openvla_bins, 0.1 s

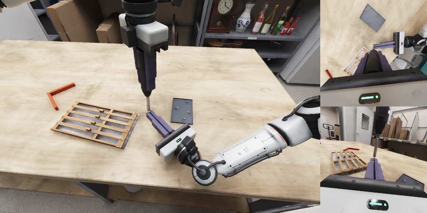R -35 32 527, -61 -57 55, 79 -45 41, 3. L -40 -73 423, -1 67 74, 61 59 -53, 36. Base. Camera 499, 0 -67 -74

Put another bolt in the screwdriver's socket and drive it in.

128 128 128 128 128 128 11 128 129 129 128 128 128 53 128 128 128
